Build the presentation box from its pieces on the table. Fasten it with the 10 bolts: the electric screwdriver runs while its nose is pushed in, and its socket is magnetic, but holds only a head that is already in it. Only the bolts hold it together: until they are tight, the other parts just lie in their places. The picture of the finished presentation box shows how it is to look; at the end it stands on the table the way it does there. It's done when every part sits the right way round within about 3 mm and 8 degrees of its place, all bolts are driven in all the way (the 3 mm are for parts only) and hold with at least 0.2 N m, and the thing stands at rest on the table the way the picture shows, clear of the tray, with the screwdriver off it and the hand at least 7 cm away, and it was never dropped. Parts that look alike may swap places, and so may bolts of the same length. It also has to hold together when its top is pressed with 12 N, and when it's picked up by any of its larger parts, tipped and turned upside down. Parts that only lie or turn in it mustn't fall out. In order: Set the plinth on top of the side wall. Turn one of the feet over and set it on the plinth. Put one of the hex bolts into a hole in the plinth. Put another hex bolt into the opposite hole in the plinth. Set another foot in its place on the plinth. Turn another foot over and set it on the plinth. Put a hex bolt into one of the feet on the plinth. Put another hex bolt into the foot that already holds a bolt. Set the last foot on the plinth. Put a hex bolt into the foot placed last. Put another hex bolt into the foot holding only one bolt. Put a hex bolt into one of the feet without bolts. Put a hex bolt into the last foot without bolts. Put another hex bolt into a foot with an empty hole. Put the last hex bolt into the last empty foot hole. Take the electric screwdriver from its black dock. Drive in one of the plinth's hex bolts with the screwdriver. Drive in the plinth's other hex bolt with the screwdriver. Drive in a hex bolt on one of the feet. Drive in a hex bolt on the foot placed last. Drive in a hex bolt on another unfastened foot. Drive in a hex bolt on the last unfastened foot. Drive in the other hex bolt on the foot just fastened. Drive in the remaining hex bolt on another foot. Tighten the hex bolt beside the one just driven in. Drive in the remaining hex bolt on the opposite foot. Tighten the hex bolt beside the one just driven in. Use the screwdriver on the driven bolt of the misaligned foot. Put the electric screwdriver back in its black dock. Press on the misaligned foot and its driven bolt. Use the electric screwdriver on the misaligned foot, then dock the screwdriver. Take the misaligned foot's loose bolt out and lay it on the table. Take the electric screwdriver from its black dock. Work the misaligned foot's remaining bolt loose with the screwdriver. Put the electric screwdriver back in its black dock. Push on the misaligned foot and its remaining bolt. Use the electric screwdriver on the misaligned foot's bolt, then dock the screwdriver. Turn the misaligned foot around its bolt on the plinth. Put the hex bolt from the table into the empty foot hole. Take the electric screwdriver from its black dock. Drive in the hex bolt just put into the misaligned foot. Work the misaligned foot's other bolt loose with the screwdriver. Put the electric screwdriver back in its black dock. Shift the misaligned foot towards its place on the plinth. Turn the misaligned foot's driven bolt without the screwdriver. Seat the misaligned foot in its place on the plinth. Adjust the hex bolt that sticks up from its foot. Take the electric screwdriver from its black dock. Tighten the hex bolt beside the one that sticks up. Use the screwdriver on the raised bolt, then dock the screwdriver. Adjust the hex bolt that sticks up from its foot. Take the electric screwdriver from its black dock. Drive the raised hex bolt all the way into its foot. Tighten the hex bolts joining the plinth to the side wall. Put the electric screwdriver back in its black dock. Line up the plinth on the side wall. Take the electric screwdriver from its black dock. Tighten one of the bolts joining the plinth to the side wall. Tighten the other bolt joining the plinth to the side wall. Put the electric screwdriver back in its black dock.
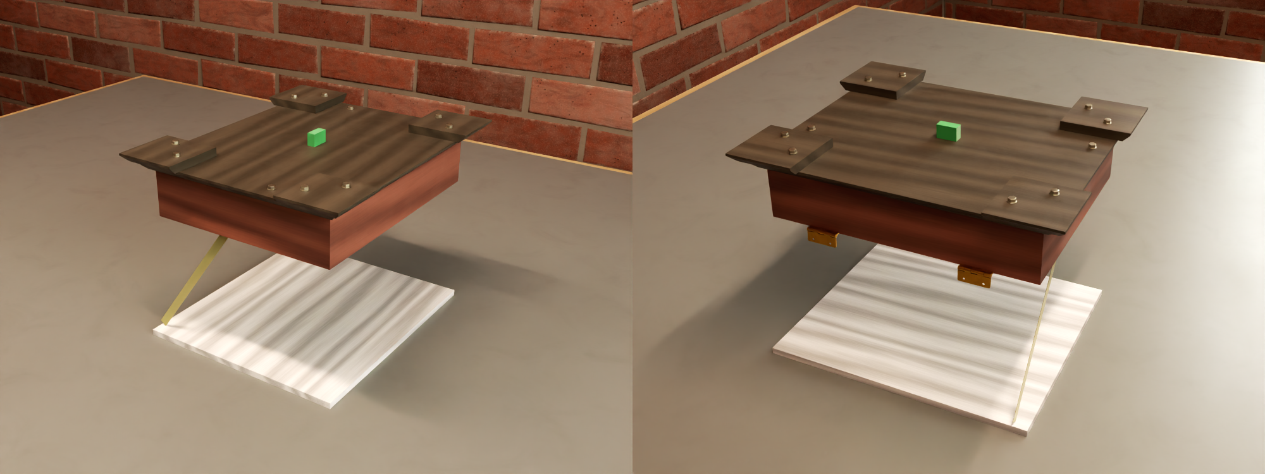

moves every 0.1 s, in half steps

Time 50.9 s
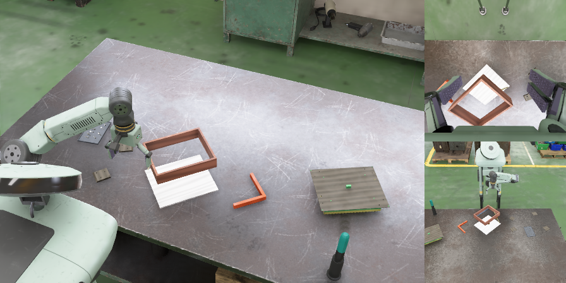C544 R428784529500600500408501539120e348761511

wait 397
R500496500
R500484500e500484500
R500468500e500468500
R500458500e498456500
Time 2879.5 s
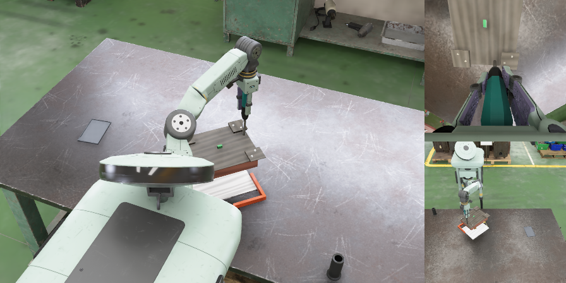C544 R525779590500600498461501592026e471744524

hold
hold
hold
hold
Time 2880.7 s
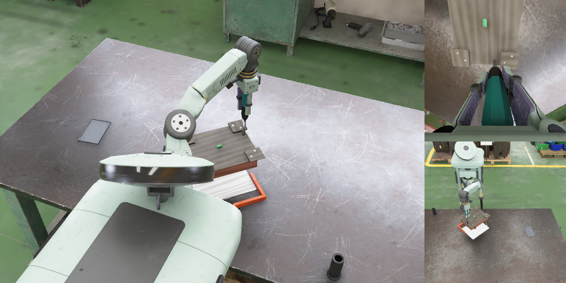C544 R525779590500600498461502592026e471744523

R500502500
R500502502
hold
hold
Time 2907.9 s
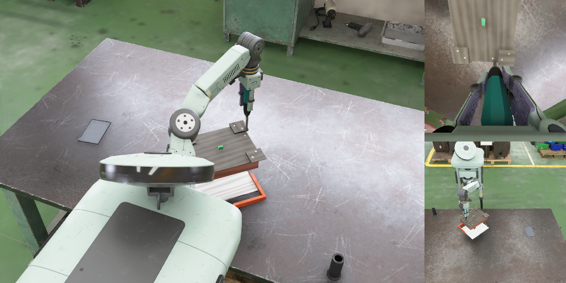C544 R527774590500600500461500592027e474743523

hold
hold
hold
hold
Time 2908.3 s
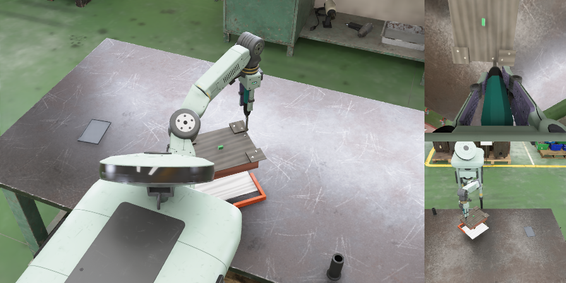C544 R527774590500600500461500592027e474743523

hold
hold
hold
hold
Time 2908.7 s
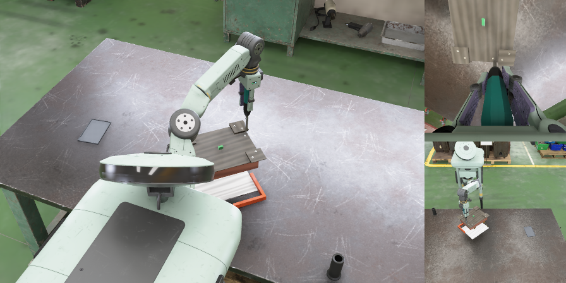C544 R527774590500600500461500592027e474743523

hold
hold
hold
hold
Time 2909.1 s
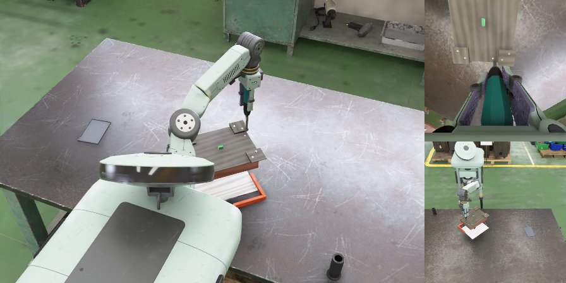C544 R527774590500600500461500592027e474743523

hold
hold
hold
R501494496500506500500
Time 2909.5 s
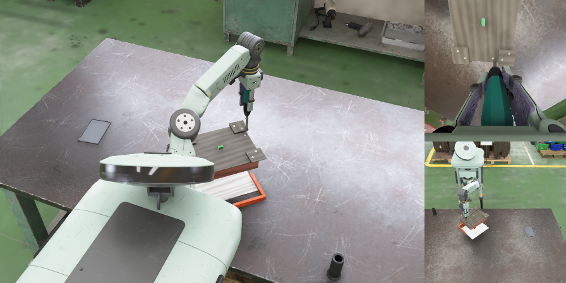C544 R527774590500600500462500592027e474743523

R506492489500516500500
R516490473500538500500
R525490455498560500500
R536492435498574500500
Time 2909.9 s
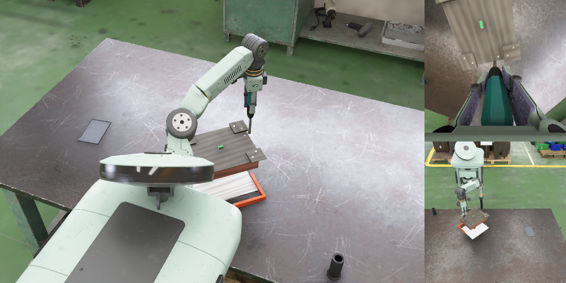C544 R530773585500600500486500599027e472741522

R543498420498574500500e473498497
R550500412498568498500
R552498410498560498500
R555498407498554498500e496500501
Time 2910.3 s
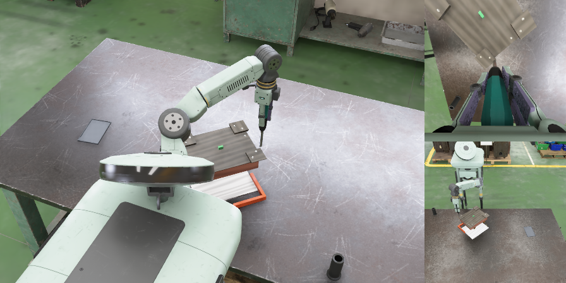C544 R541773565500600499539501592027e468740521

R553500408498548500500
R553504408498544500500e510512509
R552508410498542500500e517526515
R552520410498542498500
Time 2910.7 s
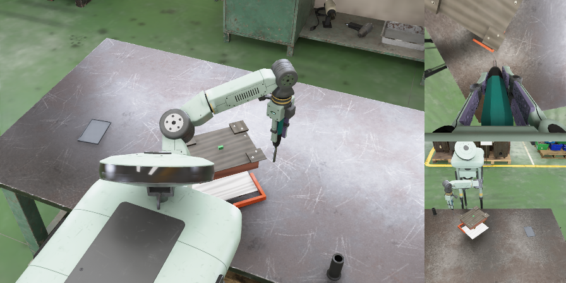C544 R551774546500600499566501575027e469743523

R550532414498540500500
R548538415498536500500
R550542414498536498500
R550540414498538498500
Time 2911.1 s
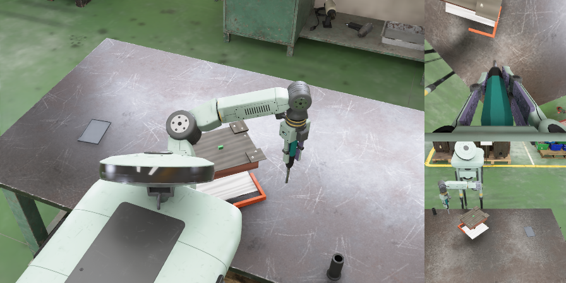C544 R561783528500600499584501555027e474746525

R550536414500538498500e544520509
R552528410500540500500
R553522410498540500500
R553516410498542498500
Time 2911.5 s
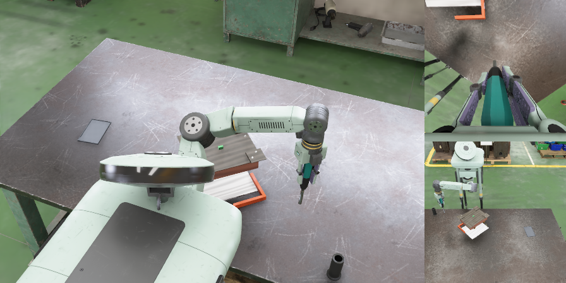C544 R572788510499600498596502529027e485749525

R552516410498542498500
R551514408500546498500
R553516408500548498500
R553516410500552498500
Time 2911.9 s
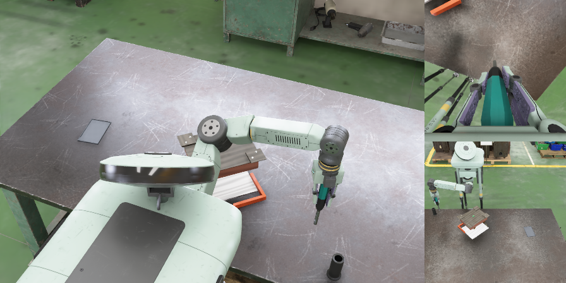C544 R581792493499600498600501500027e498750523

R553516410498558498500e582522482
R552514412498570498500
R547514417498578498500
R539510430500582498500e558512474
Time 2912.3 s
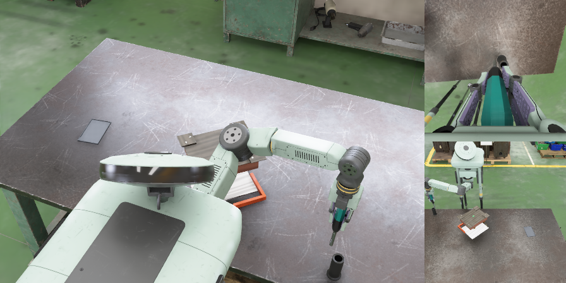C544 R593796473498600498585500447027e515755518

R529506446499582496500
R520502464499570496500
R513502480498550498500
R507500491498526500500
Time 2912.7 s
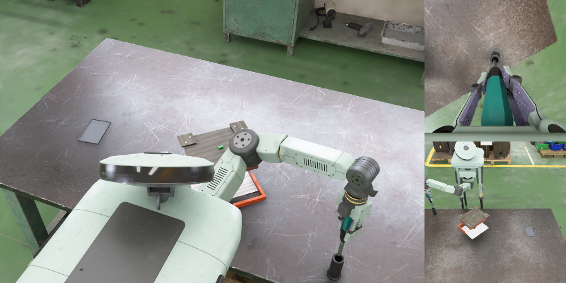C544 R597797466499600497554498416027e523757515

hold
hold
hold
hold
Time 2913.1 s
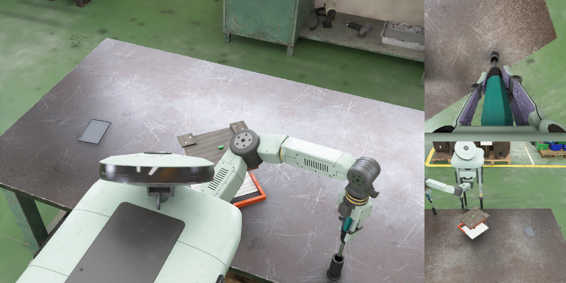C544 R597797466499600497553498415027e523758515

hold
hold
hold
hold
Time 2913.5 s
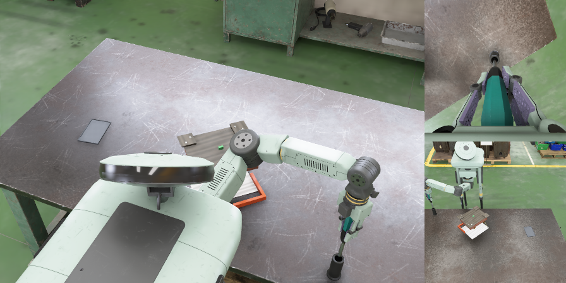C544 R597796466499600497553498415027e523758515

hold
hold
hold
hold
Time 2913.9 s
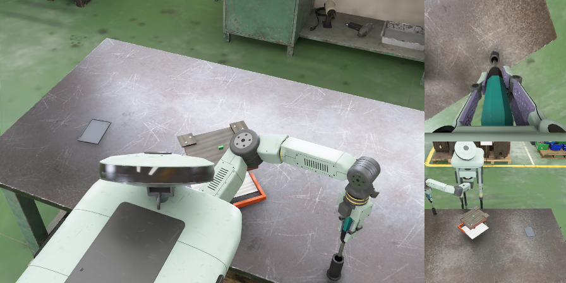C544 R597796466499600497553498415027e523758515

hold
hold
hold
hold
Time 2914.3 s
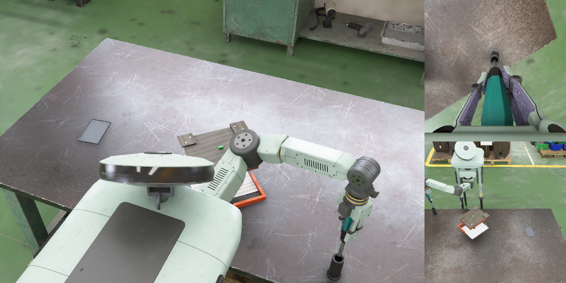C544 R597796466499600497553498415027e523758515

hold
R500502500
R500508500
R500518500
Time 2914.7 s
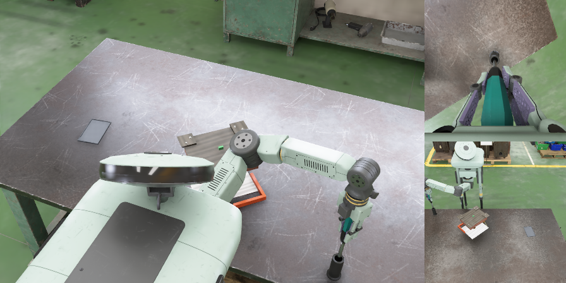C544 R597797466499600497553498415027e523758515

R500526500
R500534500
R500540500
R498546500
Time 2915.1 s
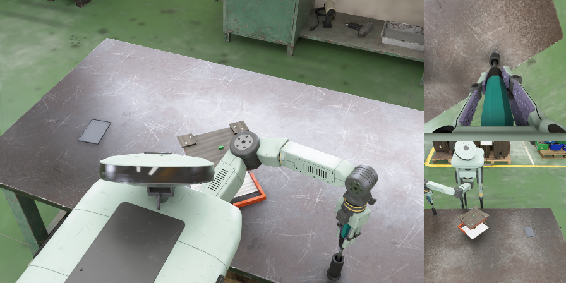C544 R597805466499600497553498415027e523761516

R500548500
R498550500
R500546500500500498500
R498540502
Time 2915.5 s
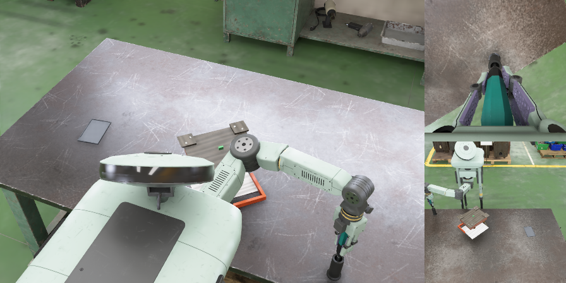C544 R597816466499600497553498415027e523766518

R498532500
R500518500
R500510500
hold
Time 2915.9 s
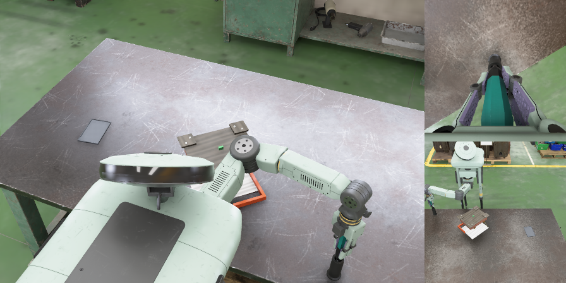C544 R596820466500600497553498415027e522768519

R500500500
hold
hold
hold
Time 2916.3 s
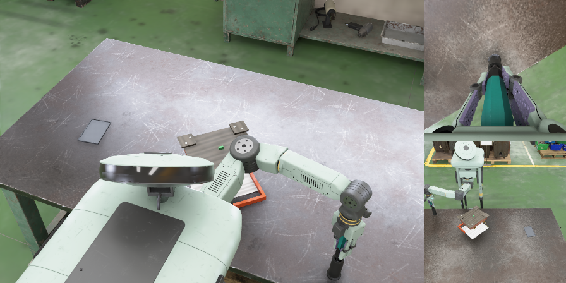C544 R597820466500600497553498415027e522768519

R500500500
R500504500
R500508500
R500508500
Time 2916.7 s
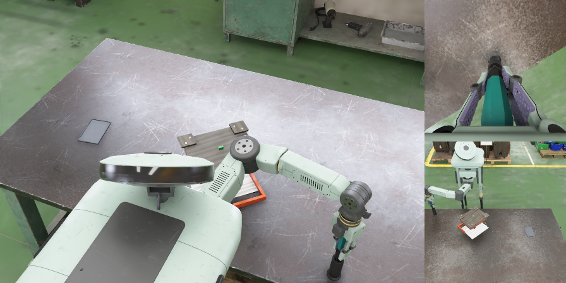C544 R597821466500600497553498415027e523769519

R500508500
R500508500
R500508500
R500506500
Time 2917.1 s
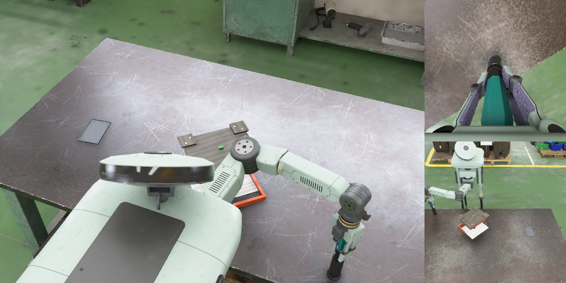C544 R597823466499600497553498415027e523770519

R500504500
hold
R500498500
hold
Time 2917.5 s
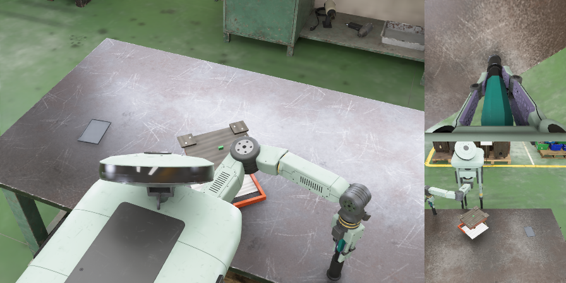C544 R597823466499600497553498415027e523770519

hold
hold
hold
hold
